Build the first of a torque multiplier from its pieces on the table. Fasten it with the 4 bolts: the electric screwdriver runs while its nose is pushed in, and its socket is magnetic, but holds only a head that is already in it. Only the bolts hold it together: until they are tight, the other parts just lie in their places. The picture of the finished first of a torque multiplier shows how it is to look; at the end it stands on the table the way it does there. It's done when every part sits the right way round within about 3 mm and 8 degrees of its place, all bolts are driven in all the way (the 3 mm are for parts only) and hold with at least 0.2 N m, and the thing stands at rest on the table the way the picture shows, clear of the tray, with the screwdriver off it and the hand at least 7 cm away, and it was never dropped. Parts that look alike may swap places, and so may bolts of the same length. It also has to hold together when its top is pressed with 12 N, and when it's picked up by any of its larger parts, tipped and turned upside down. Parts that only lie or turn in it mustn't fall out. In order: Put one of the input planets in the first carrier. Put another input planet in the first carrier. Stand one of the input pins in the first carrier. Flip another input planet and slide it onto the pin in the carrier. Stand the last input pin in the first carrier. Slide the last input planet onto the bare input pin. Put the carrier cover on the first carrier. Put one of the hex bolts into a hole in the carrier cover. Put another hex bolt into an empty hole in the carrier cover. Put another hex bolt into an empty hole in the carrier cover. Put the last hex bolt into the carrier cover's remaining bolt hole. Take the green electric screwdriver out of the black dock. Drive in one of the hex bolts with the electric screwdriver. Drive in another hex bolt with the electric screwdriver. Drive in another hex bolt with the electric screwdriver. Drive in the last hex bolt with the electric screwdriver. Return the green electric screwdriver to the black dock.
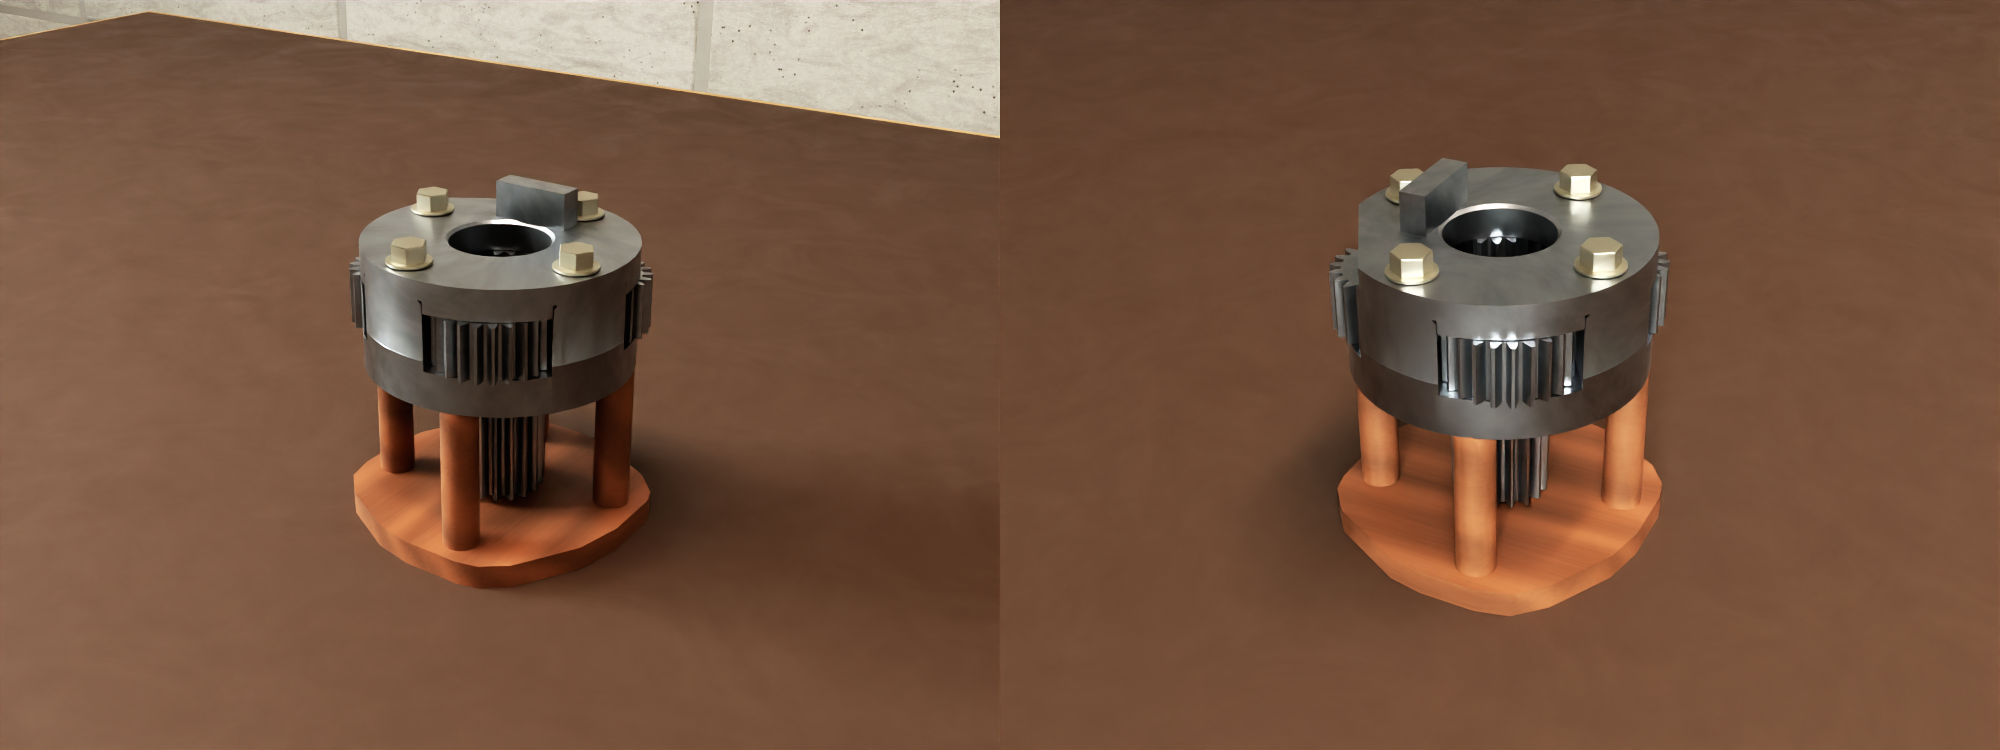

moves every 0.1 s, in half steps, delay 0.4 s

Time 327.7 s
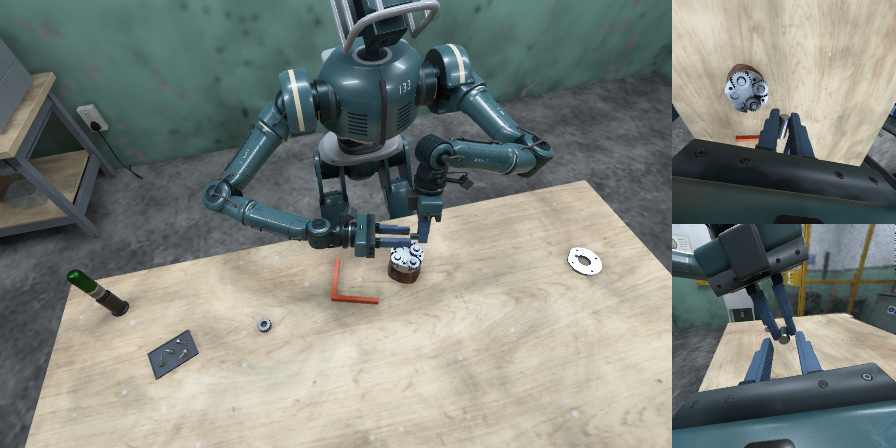C553 R541672367600500494494478403031e418673403 L545674366498593465493464407015e613650410

R499500502500500500468
hold
R500500500
hold
L500500500
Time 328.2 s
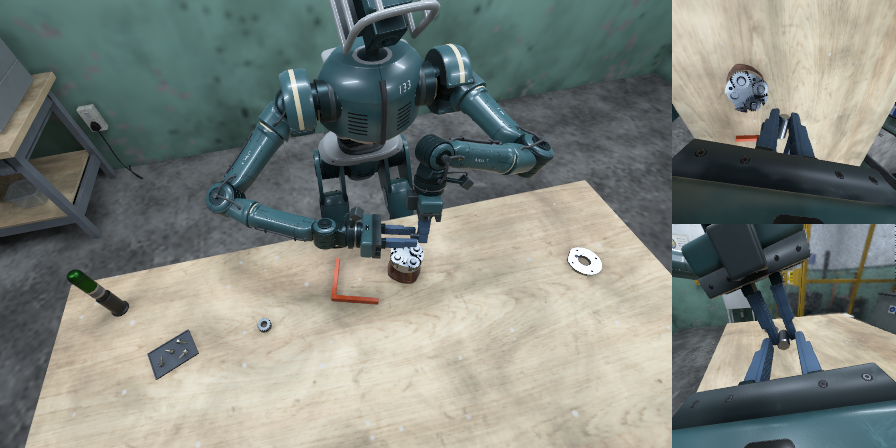C553 R543672367600500494494478403031e419673402 L545674366497593465493464407015e613650410

hold
hold
hold
hold
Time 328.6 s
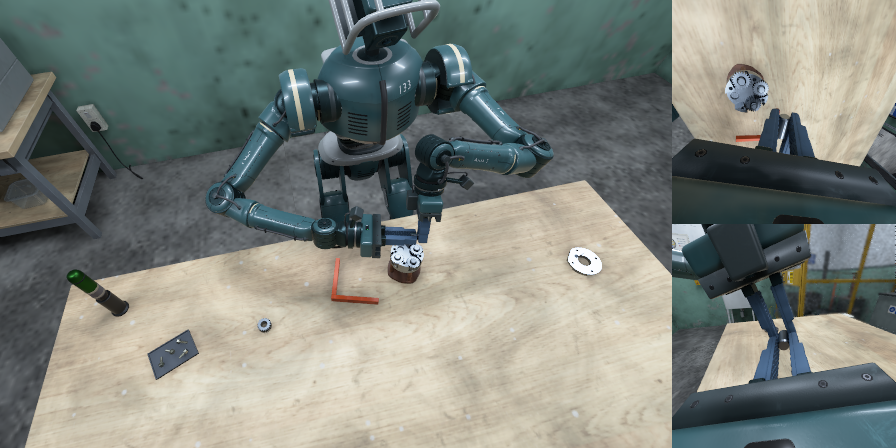C553 R543672367600500494494478403015e419673402 L545674366497593465493464407015e613650410

hold
hold
hold
L500500500500500500515
L500500500500500500514
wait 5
